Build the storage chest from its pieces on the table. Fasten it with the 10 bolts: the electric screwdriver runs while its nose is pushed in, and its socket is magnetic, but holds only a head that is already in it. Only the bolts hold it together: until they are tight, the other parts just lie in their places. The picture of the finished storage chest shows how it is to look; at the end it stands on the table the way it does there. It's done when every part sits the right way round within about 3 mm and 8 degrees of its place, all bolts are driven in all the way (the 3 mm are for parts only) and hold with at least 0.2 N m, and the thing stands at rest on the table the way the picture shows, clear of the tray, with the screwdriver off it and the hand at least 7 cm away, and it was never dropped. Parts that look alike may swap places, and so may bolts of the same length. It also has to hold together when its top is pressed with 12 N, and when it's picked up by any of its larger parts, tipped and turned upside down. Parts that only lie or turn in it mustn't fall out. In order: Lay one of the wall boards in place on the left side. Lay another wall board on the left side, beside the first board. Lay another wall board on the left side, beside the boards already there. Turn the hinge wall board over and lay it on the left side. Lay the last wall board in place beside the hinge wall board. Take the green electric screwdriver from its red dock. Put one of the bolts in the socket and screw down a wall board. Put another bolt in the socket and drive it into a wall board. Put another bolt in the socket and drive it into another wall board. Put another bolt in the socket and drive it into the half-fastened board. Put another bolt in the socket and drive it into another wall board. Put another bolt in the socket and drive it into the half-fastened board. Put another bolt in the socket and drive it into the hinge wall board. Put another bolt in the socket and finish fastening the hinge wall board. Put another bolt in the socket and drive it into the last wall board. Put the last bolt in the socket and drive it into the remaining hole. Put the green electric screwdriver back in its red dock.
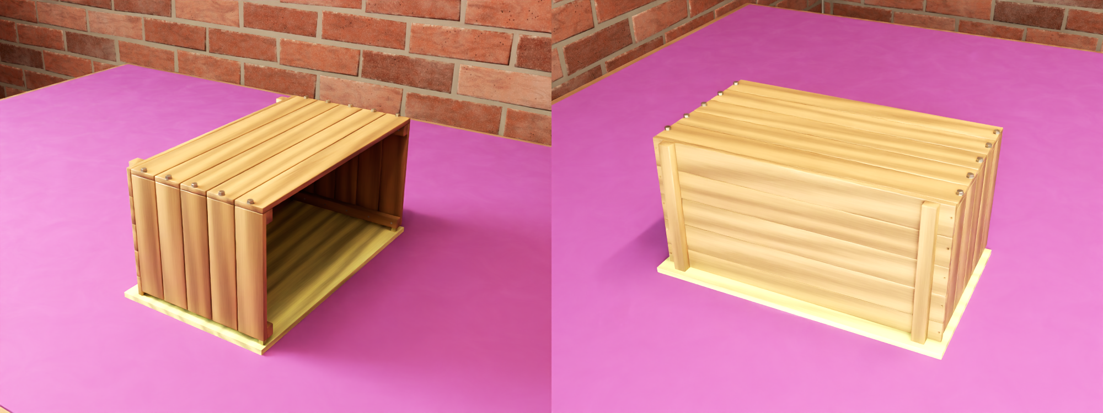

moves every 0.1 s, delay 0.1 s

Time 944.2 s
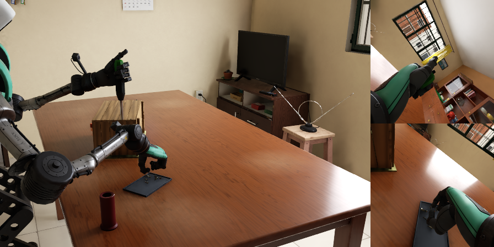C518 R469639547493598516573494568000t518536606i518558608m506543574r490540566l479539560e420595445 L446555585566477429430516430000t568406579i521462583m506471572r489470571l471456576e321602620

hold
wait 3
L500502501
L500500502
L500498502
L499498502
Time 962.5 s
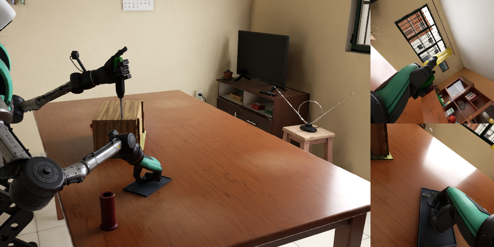C518 R465646539489598514580500560000t517540607i519553608m506543574r490540566l479539560e416596439 L446552586569475431433516427000t567405579i521462582m506471572r489470571l471456576e322603619

Rt501504498m500500497r500500497l501501497
Rm500500497r500500497l501501497
Rm500500497r500500497
Rm500500497r500500497l500500498
Rm500500497r500500497l500500498
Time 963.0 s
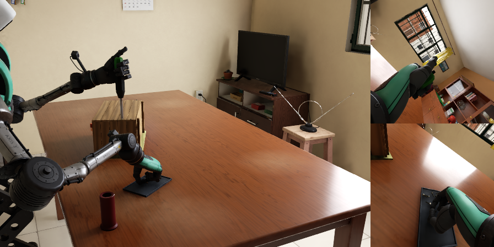C518 R465646539489598514580500560000t518540606i519552608m506544570r490540562l479540555e416596439 L446552586569475431433516427000t567405579i521462582m506471572r489470571l471456576e322603619

Rm500500497l500500498
Rm500500497r500501497l500500498
Rm500500497l500501498
hold
Rm500501498r499501499l500501499
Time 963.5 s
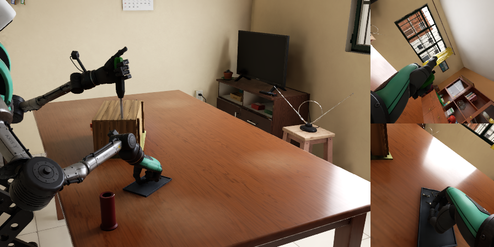C518 R465646539489598514580500560000t518540606i519552608m506544565r490541558l479540552e416596439 L446552586569475431433516427000t567405579i521462582m506471572r489470571l471456576e322603619

Rl500501499
Rm500501499r499501499
Rr500501499
hold
Rr500501499
hold
Rr500501500
hold
hold
hold
hold
hold
Rt500504498
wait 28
L500497500
L499493499
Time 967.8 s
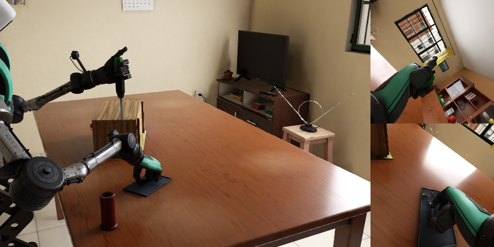C518 R465646539489598514580500560000t518540606i519552608m506545563r490543556l478542551e416596439 L446552586569475431433516427000t567405579i521462582m506471572r489470571l471456576e322603619

R499498499 L499486498
R500491499e504495497 L500479498e508488513
R500482500500499498500 L502472497e513485515
R500474503498497494500 L505468494500500500500e519483515
R499473506496494490500 L507464492
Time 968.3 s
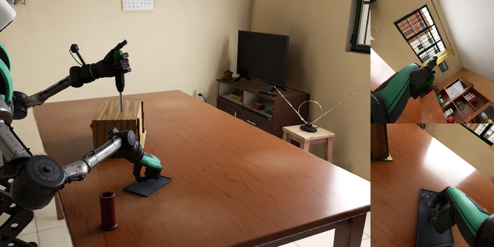C518 R465643539490599514580500560000t517540606i519552608m506545563r490543556l478542551e417595438 L446545586569475431433516427000t567405579i521462582m506471572r489470571l471456576e325599623

R500476507495492486500 L508463490500499500500e527481512
R501481508494491485500 L508464490
R501483509494491484500 L507465489500499501500
R501484509494491484500 L507467486499498501500
R501483509494491484500 L507468481499497500500e536492494
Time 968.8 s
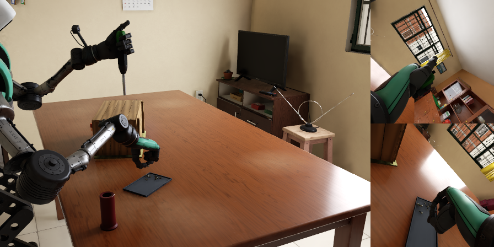C518 R466632542512599505570488571000t517540606i519552608m506545563r490543556l478542551e420592440 L450527581569474432434515427000t567405579i521462582m506471571r489470571l471456576e339590628

R502483509494491484500 L509471475498496500500e541495487
R501484508494491484500 L511474471497495500500
R501484507494491484500 L513479467496494500500e545500471
R501485506494491484500 L514484464496494500500
R502485505494491484500 L513489462495493500500e539502461
